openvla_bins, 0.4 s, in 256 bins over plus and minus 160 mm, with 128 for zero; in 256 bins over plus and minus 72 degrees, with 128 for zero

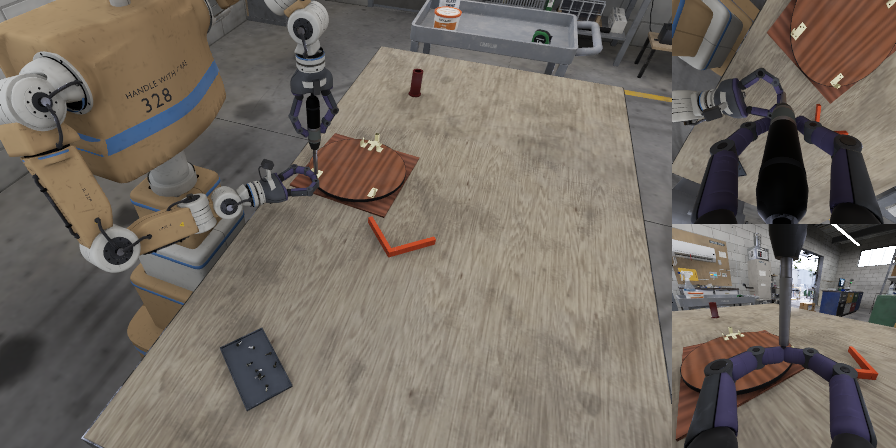R -48 -123 1092, 90 -31 31, 43 65 -62, 0, tips 0 -7 130, 0 5 130. L -50 -219 993, 1 72 69, 94 -25 24, 24, tips 0 19 146, 0 -21 146. Base. Camera 824, 1 -70 -71

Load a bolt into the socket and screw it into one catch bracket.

129 129 128 128 111 111 0 128 128 128 128 128 128 128 129 128 128 128 128 19 128 128 128 128 128 128 128 128 128
